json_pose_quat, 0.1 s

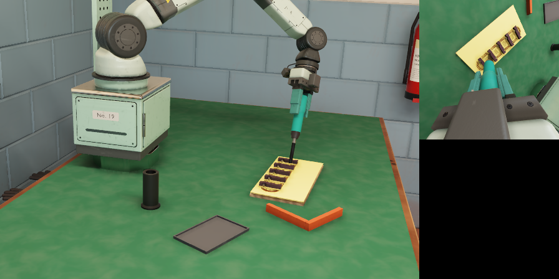R 495 138 168, -5 -44 -90, -54 -74 40, 34. Camera 577 -1385 552, -21 93 -31, 97 24 4
{"arm": {"position": [0.495, 0.138, 0.168], "rotation": [0.224, 0.933, -0.279, 0.039], "gripper": 0.034}}

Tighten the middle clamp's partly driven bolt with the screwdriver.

{"arm": {"position": [0.489, 0.116, 0.183], "rotation": [0.188, 0.939, -0.286, 0.032], "gripper": 0.000}}
